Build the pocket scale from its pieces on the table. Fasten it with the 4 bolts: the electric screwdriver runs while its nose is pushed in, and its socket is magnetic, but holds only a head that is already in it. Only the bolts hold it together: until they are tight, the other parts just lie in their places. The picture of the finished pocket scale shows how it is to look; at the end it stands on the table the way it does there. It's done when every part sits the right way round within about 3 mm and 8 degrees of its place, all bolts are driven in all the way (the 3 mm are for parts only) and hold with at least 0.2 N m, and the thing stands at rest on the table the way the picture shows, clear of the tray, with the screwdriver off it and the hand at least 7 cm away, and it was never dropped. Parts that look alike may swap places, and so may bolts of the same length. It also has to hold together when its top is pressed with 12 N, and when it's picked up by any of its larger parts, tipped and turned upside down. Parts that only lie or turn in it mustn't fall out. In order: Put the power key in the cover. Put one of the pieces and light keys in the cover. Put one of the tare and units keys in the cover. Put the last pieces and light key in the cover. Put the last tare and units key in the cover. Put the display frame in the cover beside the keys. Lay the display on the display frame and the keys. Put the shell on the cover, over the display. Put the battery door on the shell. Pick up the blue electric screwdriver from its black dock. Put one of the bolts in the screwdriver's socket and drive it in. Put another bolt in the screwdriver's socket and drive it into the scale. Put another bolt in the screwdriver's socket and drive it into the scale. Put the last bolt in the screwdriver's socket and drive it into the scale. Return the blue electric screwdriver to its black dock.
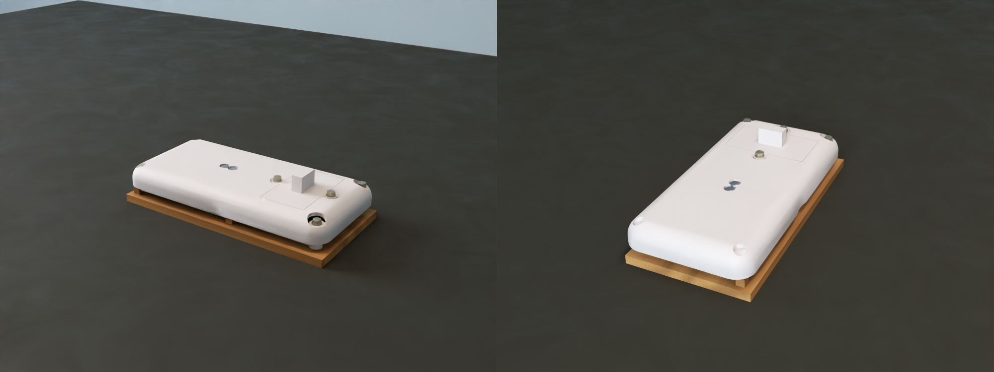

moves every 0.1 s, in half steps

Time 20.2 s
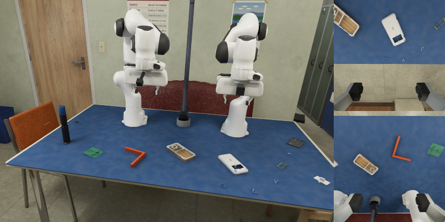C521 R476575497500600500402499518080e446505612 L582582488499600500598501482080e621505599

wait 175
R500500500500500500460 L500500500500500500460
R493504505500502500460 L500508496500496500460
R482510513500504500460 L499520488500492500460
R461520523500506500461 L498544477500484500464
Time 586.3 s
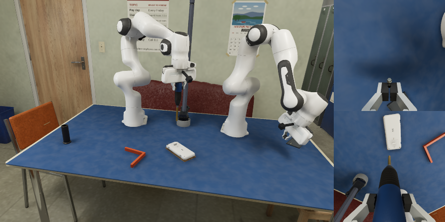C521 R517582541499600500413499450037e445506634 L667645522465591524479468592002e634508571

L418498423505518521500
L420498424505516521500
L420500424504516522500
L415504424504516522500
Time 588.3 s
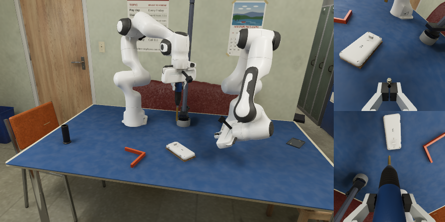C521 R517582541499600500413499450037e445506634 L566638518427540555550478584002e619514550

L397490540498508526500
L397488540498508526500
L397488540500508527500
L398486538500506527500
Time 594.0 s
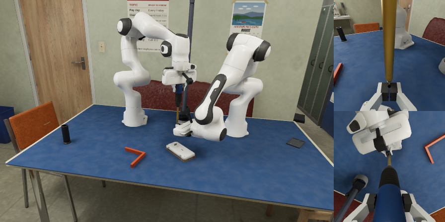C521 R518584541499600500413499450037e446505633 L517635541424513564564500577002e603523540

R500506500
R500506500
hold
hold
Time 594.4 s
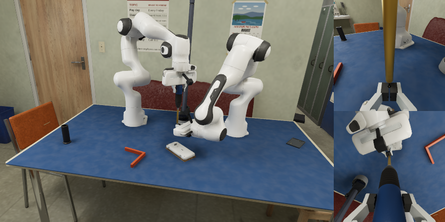C521 R518585540499600500413499450037e446505633 L517635541424513564564500577002e603523540

hold
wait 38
R500502500500488500500
R500502500500460500500
R499504502500436500500
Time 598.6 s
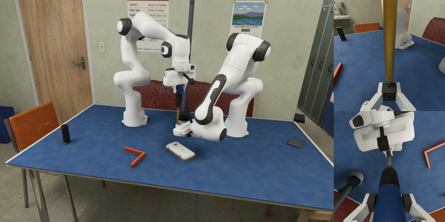C521 R518585540499600500424500435037e445505632 L517635541424513564564500577001e603523540

R499504502500426500500 L500498500500500500490
R500502500500448500500
R500502500500504500500
R498502499500554500500 L500498500500500500504
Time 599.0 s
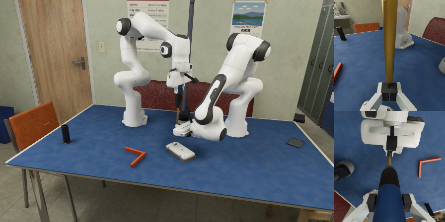C521 R518585541499600500437500422037e444505631 L517635541424514564564500577002e603523540

R498502499500574500500
R500502500500576500500
R500502500500576500500
R500502500500576500500
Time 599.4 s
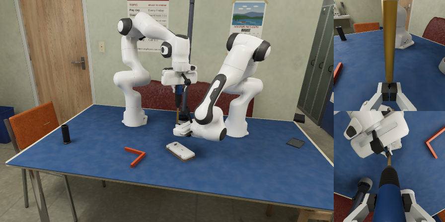C521 R518585540499600500405499469037e446505633 L517635541424514564564500577002e603522540

R500502500500574500500
R500502500500550500500
R500502500500494500500
R500502500500446500500
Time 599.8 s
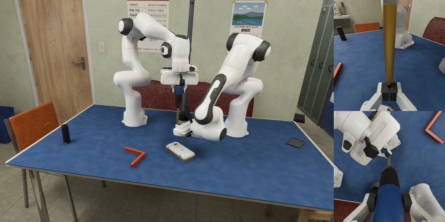C521 R518585540499600500401499485037e447506634 L517635541424514564564500577002e603522541

R502500501500426500500
R500500500500436500500
R500500500500464500500
hold
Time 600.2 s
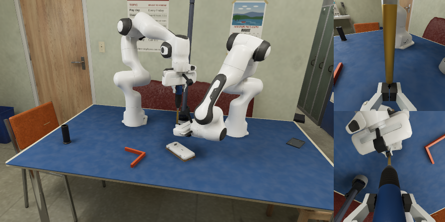C521 R518585540499600500413499450037e446505633 L517635541424514564564500577002e603522540

hold
hold
L500498500
hold
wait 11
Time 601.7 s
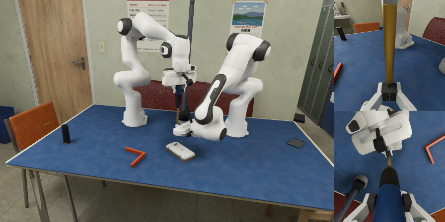C521 R518585540499600500413499450037e446505633 L517635541424514564564500577001e603522541

hold
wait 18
L500500500502500501516
hold
L500500500500500500500
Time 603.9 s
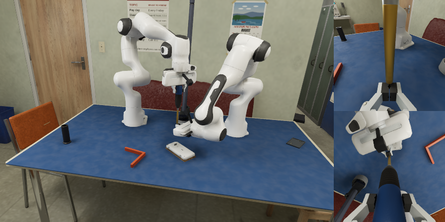C521 R518585540499600500413499450037e446505633 L517635541424513564564500577001e603523540

hold
hold
hold
hold
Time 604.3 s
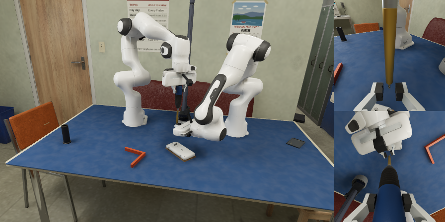C521 R518586541499600500413499450037e446505633 L517635541424513564564500577017e603523540

hold
hold
hold
hold
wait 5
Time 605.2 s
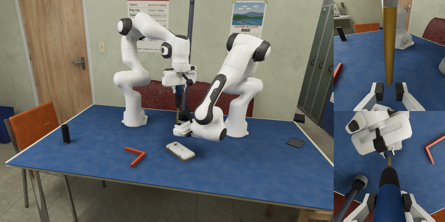C521 R518586540499600500413499450037e446505633 L517635541424513564564500577017e603523540

hold
hold
hold
hold
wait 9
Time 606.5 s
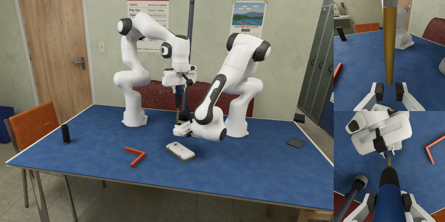C521 R518586540499600500413499450037e446505633 L517635541424513564564500577017e603523540

hold
hold
hold
hold
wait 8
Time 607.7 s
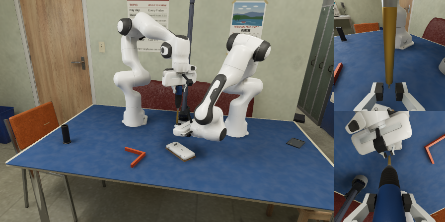C521 R518586540499600500413499450037e446505633 L517635541424513564564500577017e603523540

hold
L507498495
L516496486
R500506500 L529498474498500499500
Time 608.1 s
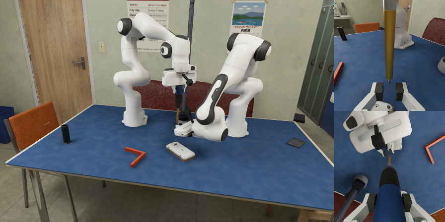C521 R518586540499600500413499450037e446505633 L520635539424513564564500577017e604522540

R499516502 L536502464496502496500
R498536504 L531514457487506487500
R496554503 L519532454473512473490
R495564502 L505548455463516466500
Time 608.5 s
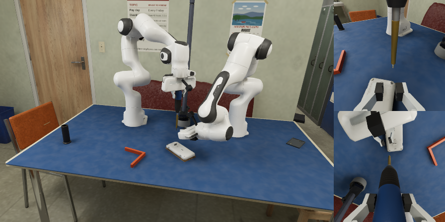C521 R517595541499600500413499450037e447505631 L525639530431531565569501573017e605521542

R495560502 L496552455459516461500
R496550503498500499500 L493554461458516459500
R499540502 L493554461456516458500
R500530500 L494550463462514465500
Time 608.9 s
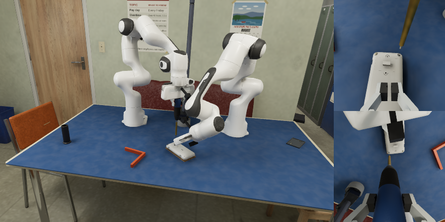C521 R517605541500600500413499450037e449505627 L524650521452566558577501564005e599522544

R500520500 L494546472469510473500
R500510500 L497538483480506483500
L498530495
L501518498
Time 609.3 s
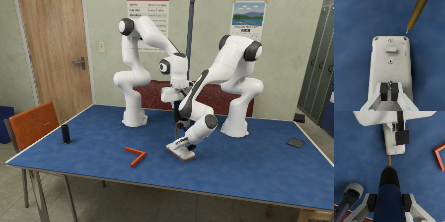C521 R517608541500600500413499450037e449505625 L524657518461576552580500560005e594524542

hold
hold
hold
hold
hold
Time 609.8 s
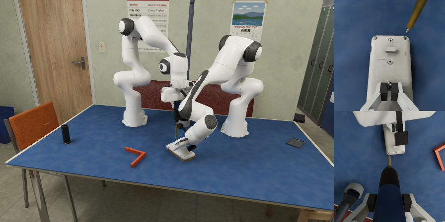C521 R517608541500600500413499450037e449505626 L524658518461576551580500561005e594525542

hold
hold
hold
hold
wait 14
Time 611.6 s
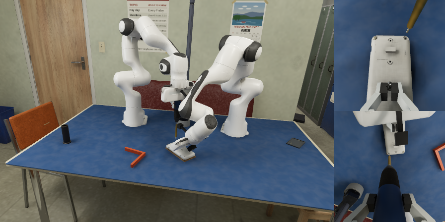C521 R517608541500600500413499450037e449505626 L524658518461576551580500561005e594524542

hold
hold
hold
hold
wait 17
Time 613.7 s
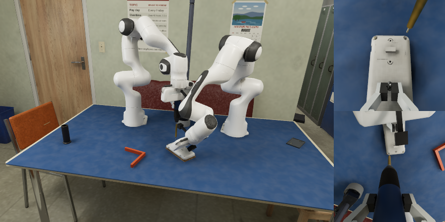C521 R517608541500600500413499450037e449505626 L524658518461576551580500561005e594524542

hold
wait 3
R502502501 L500502500
R504510502 L500510500501500498500
R504518500 L502514501
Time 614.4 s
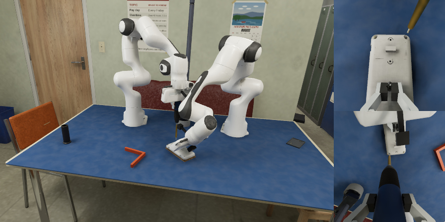C521 R517609541500600500413499450037e450505625 L524659518461576552580500560005e593525542

R503518499 L502514501
R502514501 L502510501
hold
L500504500
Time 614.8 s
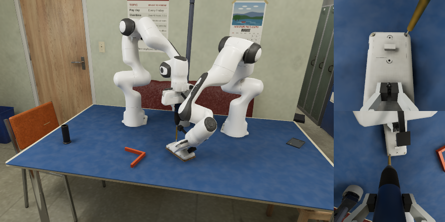C521 R518612541500600500413499450037e451505623 L524661518461576552580500561005e593526540

L500504500
L500506500
hold
hold
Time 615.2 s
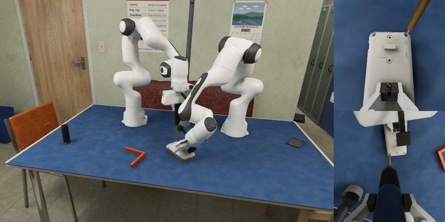C521 R518612541500600500413499450037e451505623 L524661518461576552580499561005e593526540

hold
hold
hold
hold
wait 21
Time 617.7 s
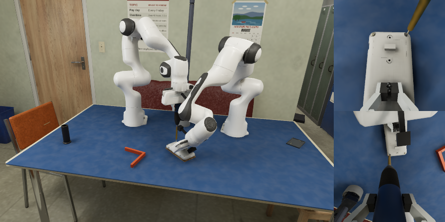C521 R518612541500600500413499450037e451505623 L524661518461576552580500560005e593526540

hold
hold
hold
hold
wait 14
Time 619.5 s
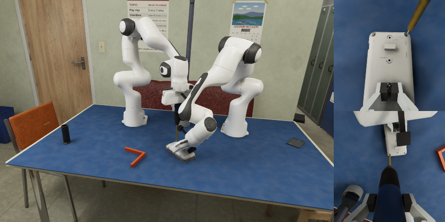C521 R518612541500600500413499450037e451505623 L524661518461576552580500560005e593526540

hold
hold
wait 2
R501500498
R501502498
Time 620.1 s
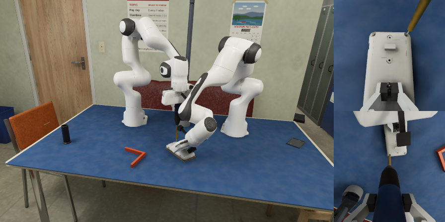C521 R518612541500600500413499450037e451505623 L524661518461576552580500560005e593526540

R501504498
hold
R500502500
R502502501
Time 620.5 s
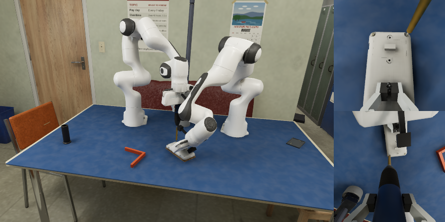C521 R518613541499600499413499450037e451505622 L524661518461576552580500560005e593526540

hold
hold
hold
hold
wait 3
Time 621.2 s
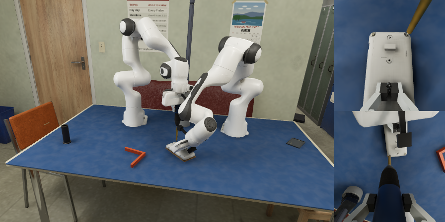C521 R518613541499600499413499450037e451505622 L524661518461576552580500560005e593526540

hold
hold
hold
hold
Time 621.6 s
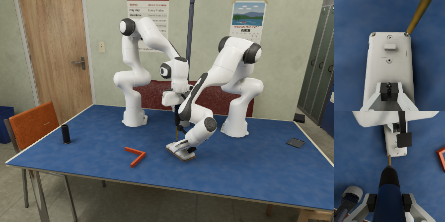C521 R518613541499600499413499450037e451505622 L524661518461576552580500560005e593526540

hold
hold
hold
hold
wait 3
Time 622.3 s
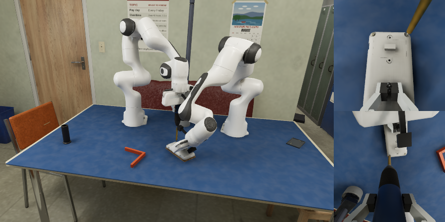C521 R518613541499600499413499450037e451505622 L524661518461576552580500560005e593526540

hold
R500502500
R498506499
R498508499
R500508500
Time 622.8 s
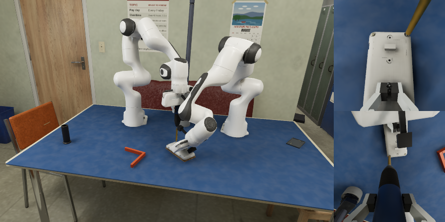C521 R518615541500600499413499450037e452505621 L524661518461576552580500560005e593526540

R500508500
R500508500
hold
hold
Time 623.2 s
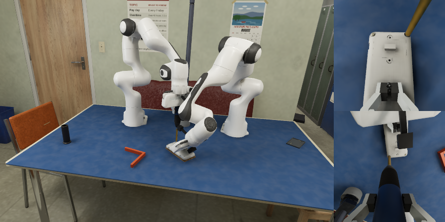C521 R518616541499600500413499450037e452505620 L524661518461576552580500560005e593526540

hold
hold
hold
hold
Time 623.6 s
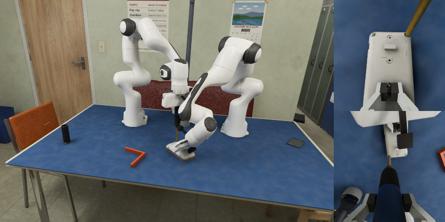C521 R518616541499600499413499450037e452505620 L524661518461576552580500560005e593526540

hold
hold
hold
R499506502
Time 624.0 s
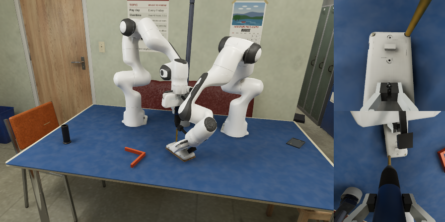C521 R518616541499600500413499450037e452505620 L524661518461576552580500560005e593526540

R499508502
hold
R500508500
hold
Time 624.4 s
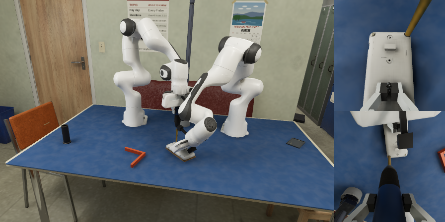C521 R518616541499600499413499450037e452505620 L524661518461576552580500560005e593526540

R497508501
R497508501
hold
hold
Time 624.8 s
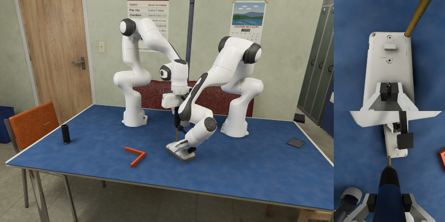C521 R518616541499600499413499450037e452505620 L524661518461576552580500560005e593526540

R499508502
R499510502
hold
hold
